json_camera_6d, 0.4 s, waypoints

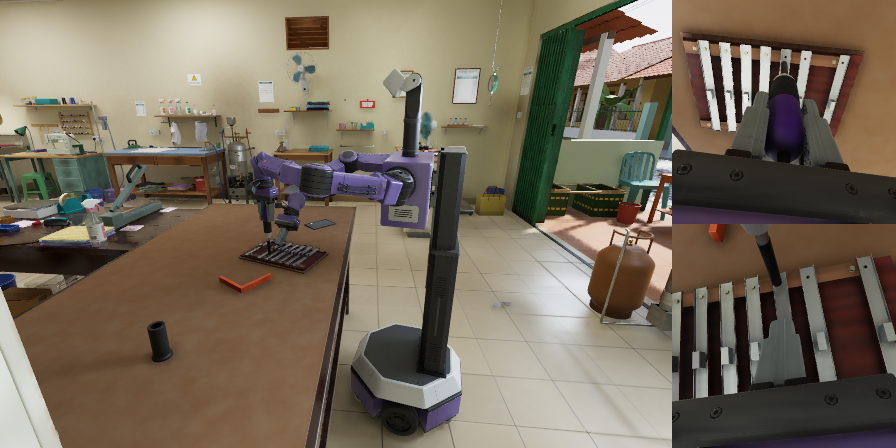R -239 78 1373, -31 88 -37, -90 -14 42, 0. L -269 -25 1267, 0 94 34, -85 -17 49, 30. Base. Camera 581, 0 -95 -33
{"right": {"position": [-0.239, 0.078, 1.373], "rotation": [-0.313, -0.463, -0.829, -0.898, -0.140, 0.417], "gripper": 0.000}, "left": {"position": [-0.269, -0.025, 1.267], "rotation": [-0.520, 0.294, -0.802, -0.854, -0.174, 0.490], "gripper": 0.030}, "base": [0.000, 0.000, 0.000]}

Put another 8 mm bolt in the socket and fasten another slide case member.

{"right": {"position": [-0.239, 0.082, 1.373], "rotation": [-0.308, -0.451, -0.838, -0.901, -0.143, 0.409], "gripper": 0.000}, "left": {"position": [-0.274, -0.022, 1.261], "rotation": [-0.520, 0.294, -0.802, -0.854, -0.175, 0.490], "gripper": 0.000}, "base": [0.000, 0.000, 0.001]}
